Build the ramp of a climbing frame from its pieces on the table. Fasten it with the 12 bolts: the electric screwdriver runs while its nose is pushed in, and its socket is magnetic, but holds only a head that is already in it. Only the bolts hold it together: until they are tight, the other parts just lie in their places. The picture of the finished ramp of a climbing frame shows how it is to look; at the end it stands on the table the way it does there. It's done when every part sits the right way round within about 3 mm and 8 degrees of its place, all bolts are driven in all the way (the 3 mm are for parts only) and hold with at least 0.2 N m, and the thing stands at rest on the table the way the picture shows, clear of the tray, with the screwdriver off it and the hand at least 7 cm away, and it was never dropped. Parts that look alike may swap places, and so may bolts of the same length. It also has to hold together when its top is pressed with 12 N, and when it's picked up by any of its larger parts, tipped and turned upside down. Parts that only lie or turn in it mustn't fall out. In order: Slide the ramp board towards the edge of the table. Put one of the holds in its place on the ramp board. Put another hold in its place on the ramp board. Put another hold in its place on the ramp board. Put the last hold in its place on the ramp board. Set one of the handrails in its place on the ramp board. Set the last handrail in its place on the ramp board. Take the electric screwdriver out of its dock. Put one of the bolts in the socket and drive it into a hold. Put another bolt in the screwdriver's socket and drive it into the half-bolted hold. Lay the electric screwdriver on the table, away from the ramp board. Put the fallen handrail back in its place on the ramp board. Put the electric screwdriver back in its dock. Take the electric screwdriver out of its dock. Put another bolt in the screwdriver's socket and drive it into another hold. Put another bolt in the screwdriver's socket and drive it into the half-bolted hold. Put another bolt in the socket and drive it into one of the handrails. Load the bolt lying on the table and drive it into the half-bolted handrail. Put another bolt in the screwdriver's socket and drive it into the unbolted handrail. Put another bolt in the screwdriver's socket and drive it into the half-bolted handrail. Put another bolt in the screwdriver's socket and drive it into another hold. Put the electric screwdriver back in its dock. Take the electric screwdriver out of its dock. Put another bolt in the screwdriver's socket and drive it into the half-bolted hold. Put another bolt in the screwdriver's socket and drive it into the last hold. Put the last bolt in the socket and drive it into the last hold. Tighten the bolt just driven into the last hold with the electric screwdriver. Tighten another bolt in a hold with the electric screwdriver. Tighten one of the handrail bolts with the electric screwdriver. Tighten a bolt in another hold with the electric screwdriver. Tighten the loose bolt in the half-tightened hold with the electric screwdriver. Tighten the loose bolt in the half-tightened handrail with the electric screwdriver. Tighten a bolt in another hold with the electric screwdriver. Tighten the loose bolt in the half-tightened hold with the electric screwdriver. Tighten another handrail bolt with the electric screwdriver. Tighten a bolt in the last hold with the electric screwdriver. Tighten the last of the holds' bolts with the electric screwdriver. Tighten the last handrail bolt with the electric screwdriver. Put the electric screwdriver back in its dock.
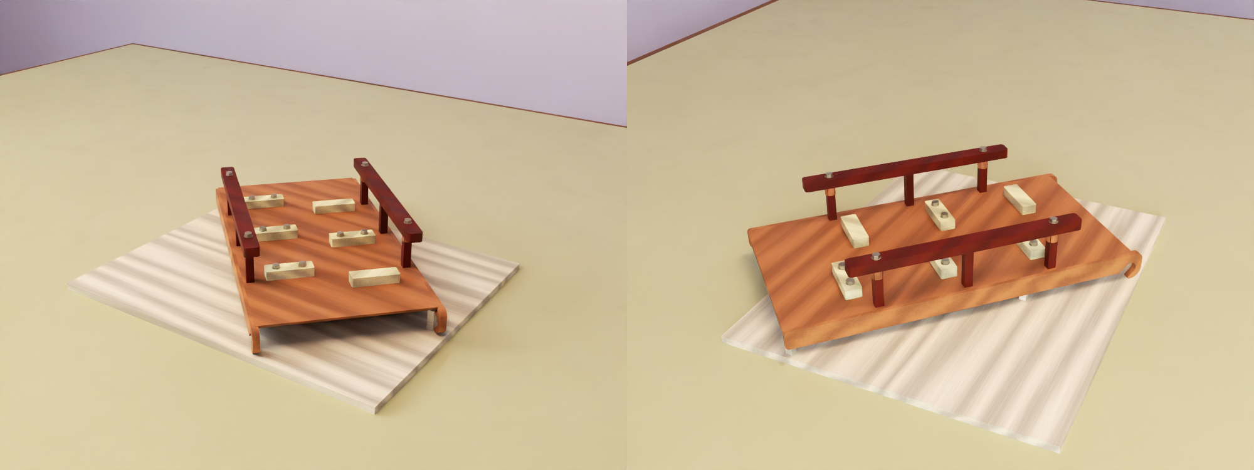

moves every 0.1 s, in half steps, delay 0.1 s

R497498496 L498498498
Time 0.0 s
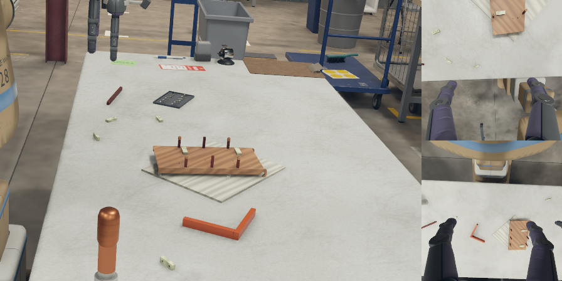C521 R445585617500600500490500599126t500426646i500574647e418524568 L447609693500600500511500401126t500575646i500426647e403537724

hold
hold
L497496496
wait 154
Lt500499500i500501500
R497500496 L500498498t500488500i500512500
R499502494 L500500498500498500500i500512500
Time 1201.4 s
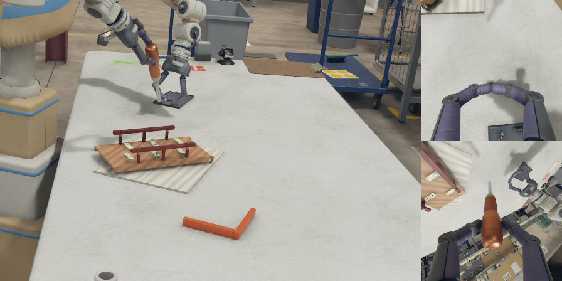C521 R470616713553564555482445581029t500476645i500522646e405563627 L480670775480588456405493529000t500507628i500493629e457587840

R505524558517494491500 L500494457463474519500e483538505
R503530548511496494500 L499496462466486517500
R503526538 L500494469474492511500
R501524526 L496500480483496507500
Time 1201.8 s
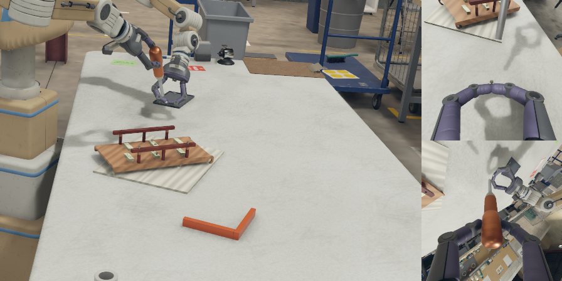C521 R472621725555554564475437574029t500476645i500522646e408572631 L480669766481571432402482509000t500507628i500493629e453595843

R499514516
R500508508
L496496499
hold
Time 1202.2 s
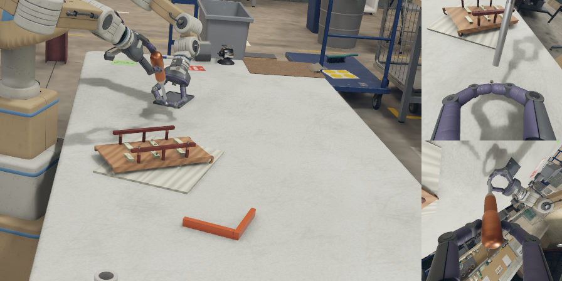C521 R473625729555553564475437574029t500476645i500522646e410576634 L480669763480565427403479508000t500507628i500494629e453597841

hold
L498498500500498500500t500496498i500508495
Lt500499499i500504497
Lt500499500i500503498
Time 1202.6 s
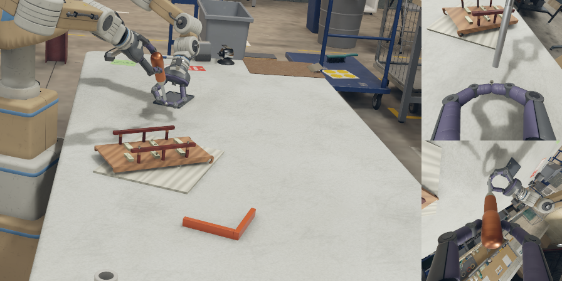C521 R473626729555553564475437574029t500476645i500522646e410576634 L480669763480565427403479508000t500506628i500494629e452597842

L496496499
Lt500497499i500505497
Li500506497
Lt500496498i500507496
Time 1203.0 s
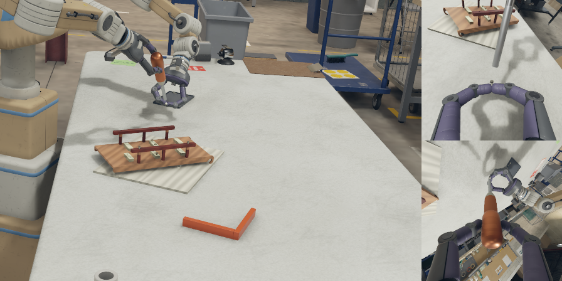C521 R473626729555553564475437574029t500476645i500522646e410576634 L480669763480565426403479507000t500507629i500494629e452598842

Li500508495
Lt500495497i500509494
Lt500494497
Li500510494
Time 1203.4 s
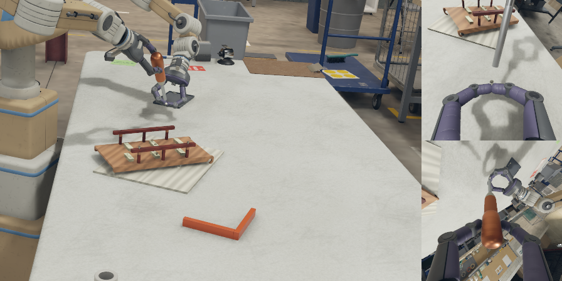C521 R473626729555553564475437574029t500476645i500522646e410576634 L480669763480565426403479507000t500507629i500494629e452598842

hold
Lt500497498i500506496
Lt500499499i500504497
hold
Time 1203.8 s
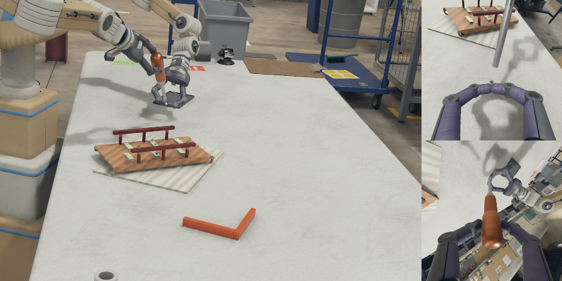C521 R473626729555553564475437574029t500476645i500522646e410576634 L480669763480565426403479507000t500506629i500494630e452598842

hold
Lt500498499
hold
hold
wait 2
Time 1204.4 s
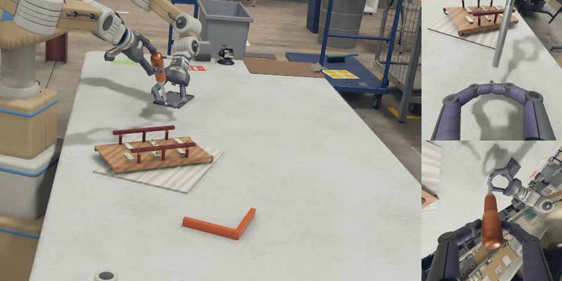C521 R473626729555553564475437574029t500476645i500522646e410576634 L480669763480565426403479507000t500506629i500494629e452598842

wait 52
L498496498
L497492494
L496486491
L495482487
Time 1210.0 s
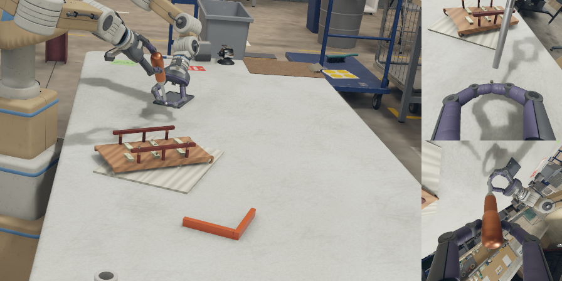C521 R473626729555553564475437574029t500476645i500522646e410576634 L480669763480565426403479507000t500506629i500494629e452597842

L495478485
L495480487
L496484491
L497488493
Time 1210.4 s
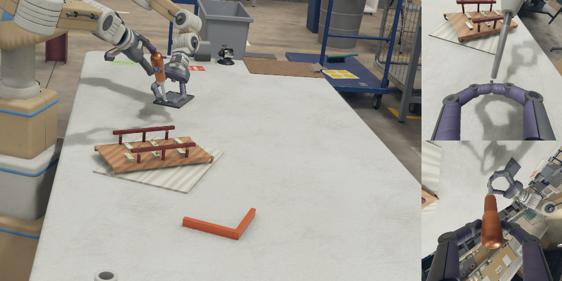C521 R473626729555553564475437574029t500476645i500522646e410576634 L480665760481565427403479507000t500506629i500494629e453597842

L495490495
L495492497
hold
hold
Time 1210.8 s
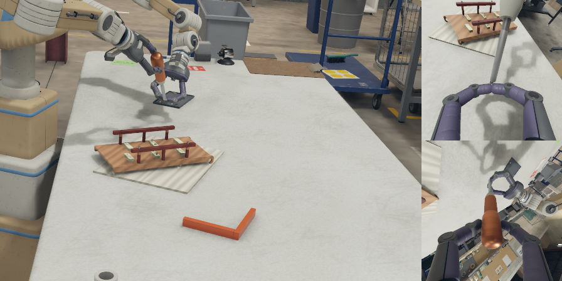C521 R473626729555553564475437574029t500476645i500522646e410576634 L479664759480565426403479507000t500506629i500494629e453597842

hold
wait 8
L496496499500502498500
L496496499499504494500
L498496498498508490500
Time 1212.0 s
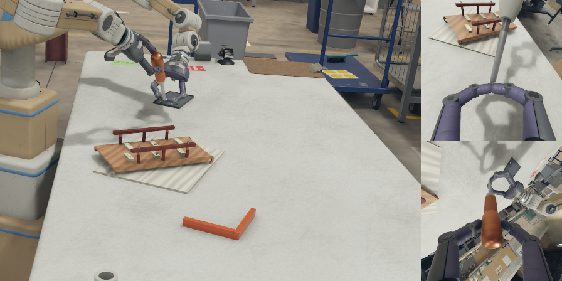C521 R473626729555553564475437574029t500476645i500522646e410576634 L479664759480565426402480508000t500506629i500494629e453597842

L498496498495512487500
L498496498495516483500
L498496498497516482500
L500496498497514482500
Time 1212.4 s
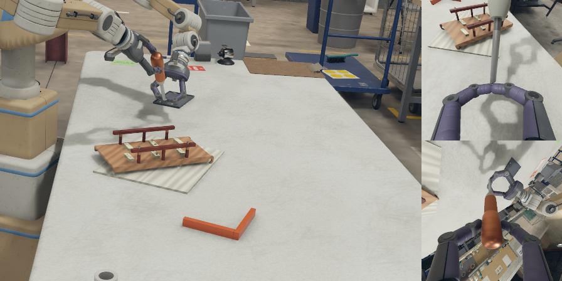C521 R473626729555553564475437574029t500476645i500522646e410576634 L479664759480565426402490518000t500506629i500494629e453596842

L500496498495514485500
L498498500496510489500
L498498498499506494500
hold
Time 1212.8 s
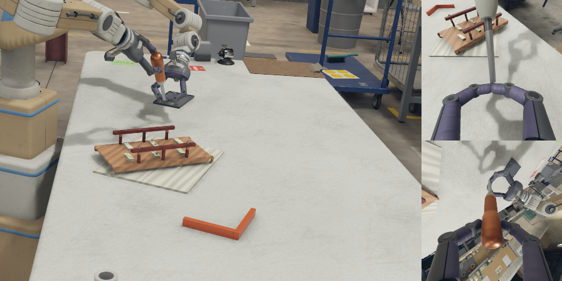C521 R473626729555553564475437574029t500476645i500522646e410576634 L480664759480564426403500526000t500506629i500494629e454595842

hold
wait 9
R496496501502500500500
R498496500503504504500
R500496500502508510500
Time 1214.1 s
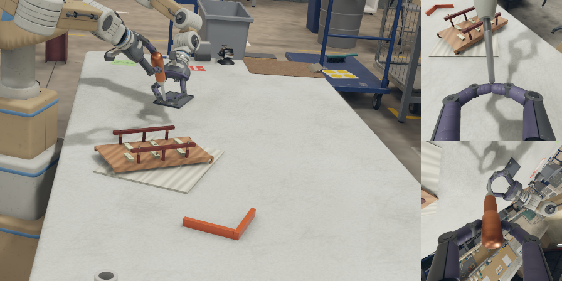C521 R473626729555553564475437573029t500476645i500522646e410577634 L480664759480565426404500526000t500506629i500494629e454595841

R500494502504518520500
R502492502506526529500 L496496501
R504492501507532535500
R504494499507532537500
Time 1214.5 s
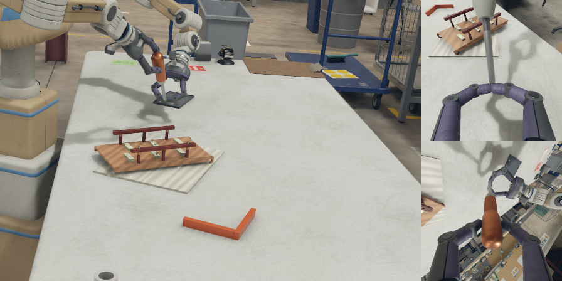C521 R474626729555560558496432574029t500476645i500522646e413574637 L480664759480565426404500526000t500506629i500494629e454595841

R504494497507534537500
R502496498507532537500
R500496498509532537500
R498496498509532535500
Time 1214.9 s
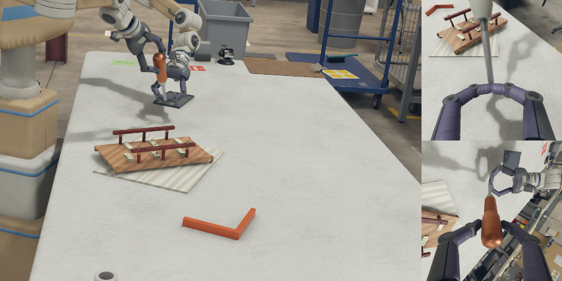C521 R475626729549571550530432567029t500476645i500522646e418569643 L480664759480565426404500526000t500506628i500494629e454595842

R498494498509534535500e518476531
R498494498509534535500
R498496498511534535500
R496496499510532533500
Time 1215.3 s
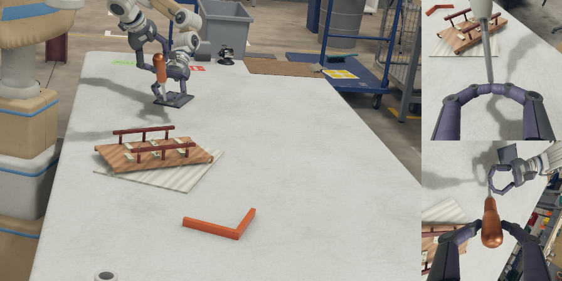C521 R475626728541580544561440552029t500476645i500522646e422565649 L480664759480565426404500526000t500506628i500494629e454595842

R496496499506524523500
R498496498505514515500
R497496496503506507500 L495494497
hold
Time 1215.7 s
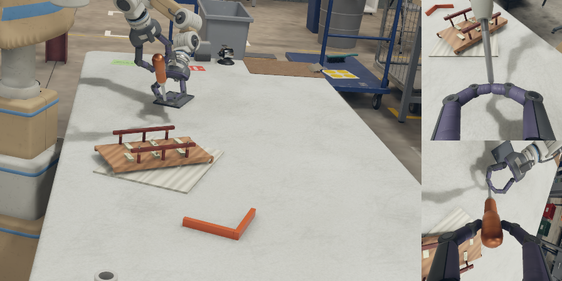C521 R475626729535584542576448539029t500476645i500522646e423564653 L480664759480565426404500526000t500506628i500494629e454595842

hold
R496496501500500498500
hold
L498498498
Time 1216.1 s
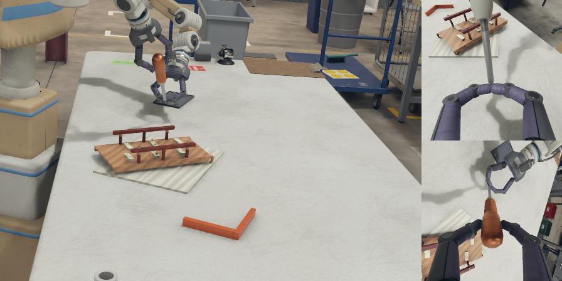C521 R474626728535584542577449539029t500476645i500522646e423564653 L480664759480565426404500526000t500506628i500494629e454595842

hold
hold
L496496499t500499500i500505497
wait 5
L498498500
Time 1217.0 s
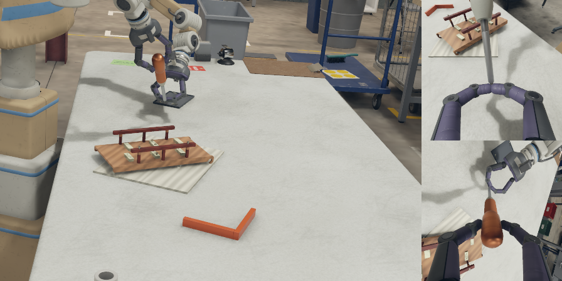C521 R474626728535584542577449539029t500476645i500522646e423564653 L480664759480565426404500526000t500506629i500494630e454595842

hold
hold
L496498499
hold
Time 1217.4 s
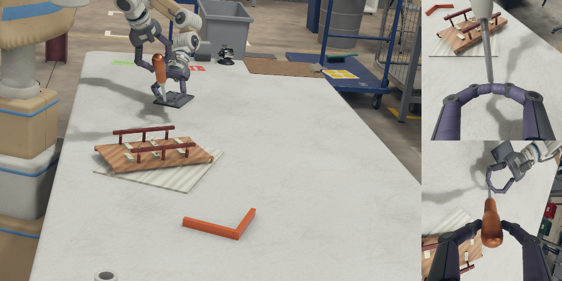C521 R475626728535584542577449539029t500476645i500522646e423564653 L480665759480565426404500526000t500506629i500494630e454595841

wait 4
L498496500
L498498500
hold
hold
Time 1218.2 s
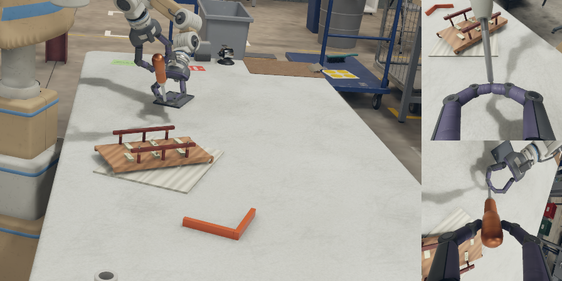C521 R474626728535584542577449539029t500476645i500522646e423564653 L480665759480565426404500526000t500506629i500494630e454595841

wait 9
L498498502
L499500504
L497504507
L497506505
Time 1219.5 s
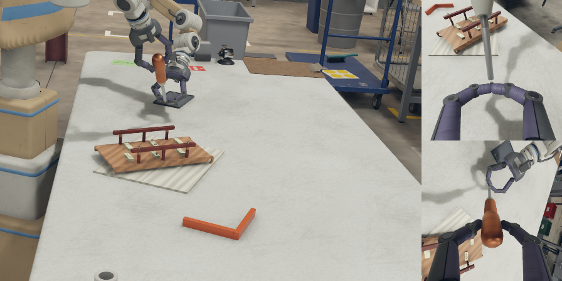C521 R475626728535584542577449539029t500476645i500522646e423564653 L480665760480565426404500527000t500506629i500494630e454595841

R496496499499496494500 L497504505500496502500
R494496499495488485500 L496502503503494506500
R492496500492474471500 L497504505505488513500
R492494500490466459500 L499506506506484519500
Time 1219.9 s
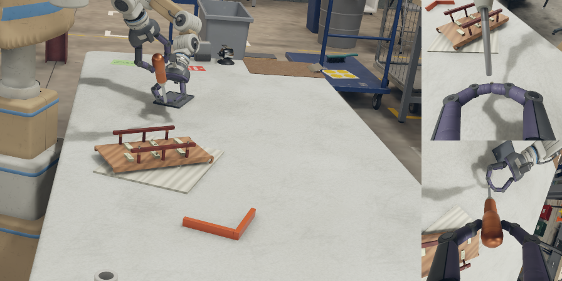C521 R474626729539582542570445544029t500476645i500522646e423564652 L480667761480565427403497524000t500506629i500494630e453596842

R491496498487460452500 L497508507506480521500
R489496498486460450500e479520463 L497508507506482519500
R490498500488460449500 L497504507505486515500e501500494
R492498500488460449500 L497500505502492510500
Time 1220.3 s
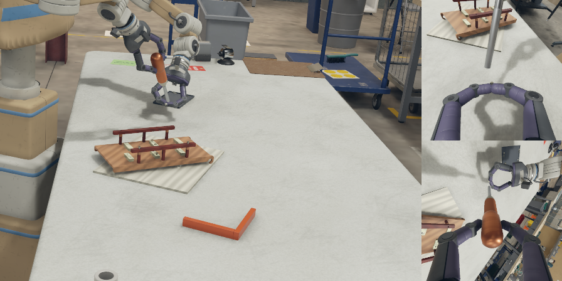C521 R473626729552571547533432565029t500476645i500522646e420567645 L480669762480565427402482511000t500506629i500494630e452598841

R494496499488460449500
R493498497491462451500 L496500499
R496496499495472462500
R496498499498484478500
